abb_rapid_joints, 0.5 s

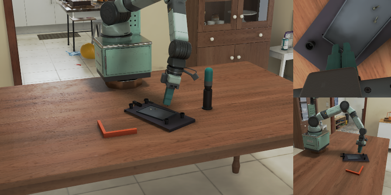R joints -32 61 -28 89 19 40 105, 519 44 81, -3 -23 -97, -97 25 -3, 6. Camera 1975 -529 685, -89 30 -35, 32 95 -1
MoveAbsJ [-31.8,61.4,-28.3,88.7,19.3,40.4,105.2], vmax, fine, tool0;
g_MoveTo 6.2;

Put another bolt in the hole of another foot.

MoveAbsJ [-15.2,56.7,-10.0,91.4,29.4,30.3,87.6], vmax, fine, tool0;
g_MoveTo 0.2;
